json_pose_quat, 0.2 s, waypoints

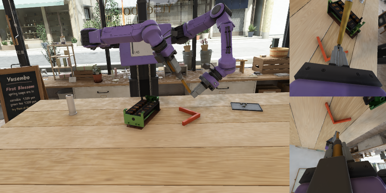R 528 72 262, -14 54 -83, -89 -44 -13, 30. L 503 176 119, -8 -75 -66, -99 -3 15, 4. Base. Camera 1412 -186 475, -93 12 -35, 14 99 -6
{"right": {"position": [0.528, 0.072, 0.262], "rotation": [0.204, -0.823, 0.487, 0.208], "gripper": 0.030}, "left": {"position": [0.503, 0.176, 0.119], "rotation": [0.334, 0.675, -0.612, 0.243], "gripper": 0.004}, "base": [0.000, 0.000, 0.000]}

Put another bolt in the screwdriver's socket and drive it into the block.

{"right": {"position": [0.528, 0.073, 0.262], "rotation": [0.205, -0.823, 0.487, 0.209], "gripper": 0.000}, "left": {"position": [0.502, 0.177, 0.120], "gripper": 0.000}}
